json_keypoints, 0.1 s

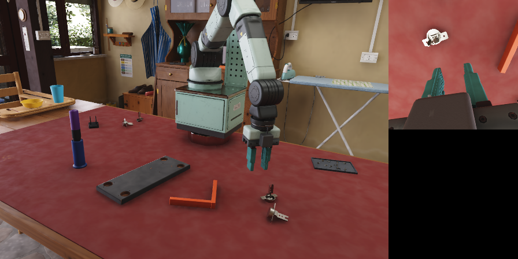R 352 349 860, -2 -1 -100, 67 -74 0, 34. Camera 1125 572 1240, -82 -47 -33, -51 86 2
{"arm": {"points": [354.9, 350.3, 980.2, 334.1, 368.6, 860.4, 370.4, 328.7, 860.1]}}

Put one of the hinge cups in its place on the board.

{"arm": {"points": [359.4, 381.6, 980.2, 338.3, 398.9, 860.3, 378.0, 362.5, 860.2]}}
